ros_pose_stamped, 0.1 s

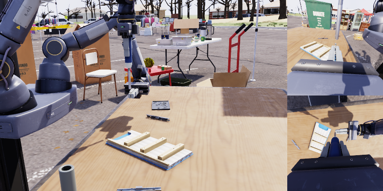R 422 142 1095, -1 -1 -100, 1 100 -1, 31. L 424 154 910, -1 -100 -7, -100 1 0, 2. Base. Camera 738 -965 1231, -22 94 -27, 98 22 -4
right_pose: {position: {x: 0.4222, y: 0.1416, z: 1.0950}, orientation: {x: -0.004, y: -1.000, z: 0.003, w: 0.005}}
right_gripper: {position: 0.0306}
left_pose: {position: {x: 0.4241, y: 0.1541, z: 0.9099}, orientation: {x: 0.515, y: -0.520, z: 0.479, w: 0.484}}
left_gripper: {position: 0.0018}
base: {forward: 0.0000, left: 0.0000, turn_left: 0.000}

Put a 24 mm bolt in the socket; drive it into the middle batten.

right_pose: {position: {x: 0.4224, y: 0.1417, z: 1.0958}, orientation: {x: -0.004, y: -1.000, z: 0.003, w: 0.005}}
right_gripper: {position: 0.0000}
left_pose: {position: {x: 0.4239, y: 0.1519, z: 0.9103}, orientation: {x: 0.517, y: -0.519, z: 0.479, w: 0.484}}
left_gripper: {position: 0.0028}
base: {forward: 0.0001, left: 0.0000, turn_left: 0.000}
